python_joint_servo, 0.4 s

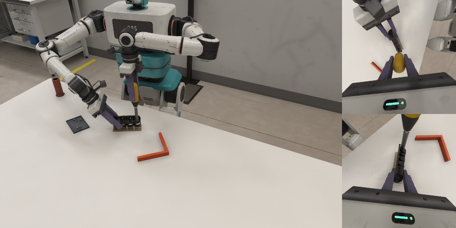R joints 77 27 -94 87 -71 58 -60, 431 26 33, -20 54 -82, 94 35 0, 28. L joints 95 32 -83 109 -83 98 -8, 402 102 182, 0 0 -100, -100 -7 0, 36. Torso joints 305. Base. Camera 1291 561 799, -77 -25 -59, -30 95 -2
right.servo_j([1.336, 0.471, -1.637, 1.526, -1.246, 1.017, -1.043])
right.gripper.move(0.028)
left.servo_j([1.661, 0.562, -1.447, 1.909, -1.440, 1.704, -0.139])
left.gripper.move(0.036)
torso.move(0.305)
base.move(0.000, 0.000, 0.000)

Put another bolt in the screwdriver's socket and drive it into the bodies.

right.servo_j([1.331, 0.465, -1.640, 1.519, -1.247, 1.016, -1.046])
right.gripper.move(0.018)
left.servo_j([1.686, 0.561, -1.426, 1.900, -1.410, 1.726, -0.141])
left.gripper.move(0.000)
